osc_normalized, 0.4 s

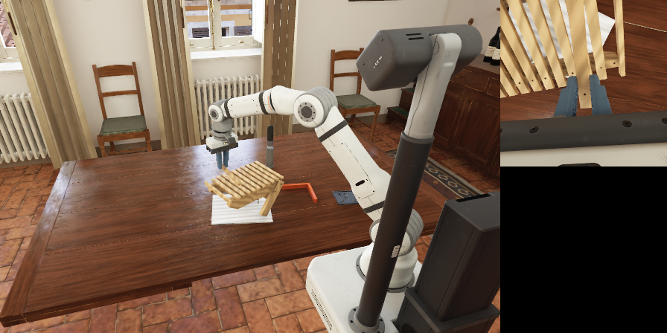R 591 376 234, 5 1 -100, -28 96 0, 15. Base. Camera -505 575 874, 83 -23 -50, -27 -96 0

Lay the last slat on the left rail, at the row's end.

[-0.103, 0.245, -0.105, -0.003, -0.001, 0.157, 0.80, 0.000, 0.000, 0.000]
